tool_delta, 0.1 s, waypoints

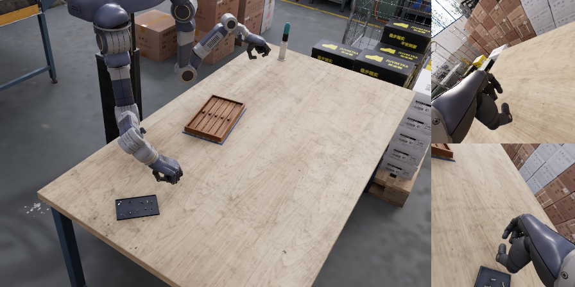R -97 1044 1076, 3 100 1, 99 -3 12, 4, tips 17 34 106, 19 61 108, 6 44 74, -9 40 65, -21 39 59. L 272 894 1795, 24 97 4, -96 24 -15, 13, tips 18 -27 106, 17 -67 107, 7 -43 74, -10 -40 66, -21 -39 59. Base. Camera 1115, 4 62 78, 100 -7 0

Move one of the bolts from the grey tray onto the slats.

R446425518500499516499t501499501i500500500m500500500r500500500l500500500 L500500500t500500501i500501500m500500500r500500500l500500500 B501501500
